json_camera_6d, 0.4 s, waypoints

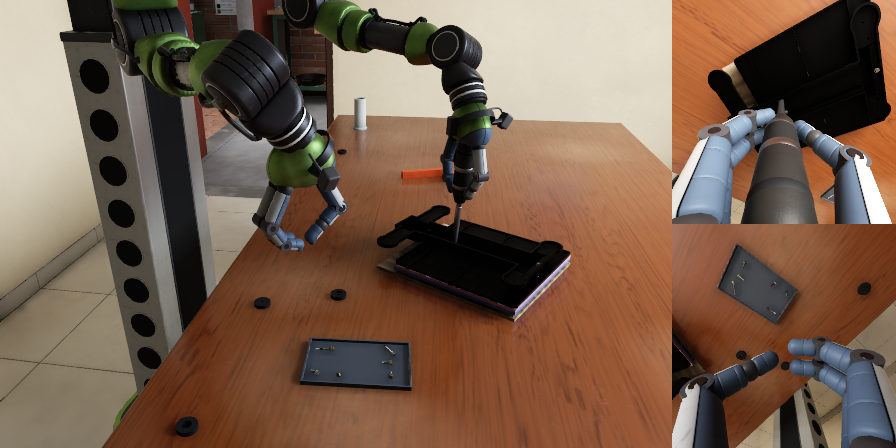R -45 28 740, -2 92 39, -83 20 -52, 9, tips 0 -14 130, 12 13 131, -12 13 131. L 228 -65 997, 1 89 45, 33 43 -84, 20, tips 0 18 144, 12 -18 146, -12 -21 146. Base. Camera 511, -2 -91 -42
{"right": {"position": [-0.045, 0.028, 0.740], "rotation": [0.556, 0.334, -0.761, -0.831, 0.203, -0.518], "gripper": 0.009, "thumb": [0.000, -0.014, 0.130], "index": [0.012, 0.013, 0.131], "middle": [-0.012, 0.013, 0.131]}, "left": {"position": [0.228, -0.065, 0.997], "rotation": [0.945, -0.153, 0.288, 0.326, 0.427, -0.844], "gripper": 0.020, "thumb": [0.000, 0.018, 0.144], "index": [0.012, -0.018, 0.146], "middle": [-0.012, -0.021, 0.146]}, "base": [0.000, 0.000, 0.000]}

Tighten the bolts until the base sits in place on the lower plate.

{"right": {"position": [-0.044, 0.029, 0.739], "rotation": [0.556, 0.333, -0.762, -0.831, 0.202, -0.518], "gripper": 0.009, "thumb": [0.000, -0.012, 0.130], "index": [0.012, 0.012, 0.131], "middle": [-0.012, 0.012, 0.131]}, "left": {"position": [0.230, -0.078, 0.986], "rotation": [0.951, -0.147, 0.273, 0.310, 0.413, -0.856], "gripper": 0.006, "thumb": [0.000, -0.012, 0.127], "index": [0.012, 0.007, 0.135], "middle": [-0.012, 0.008, 0.134]}, "base": [0.000, 0.000, 0.000]}
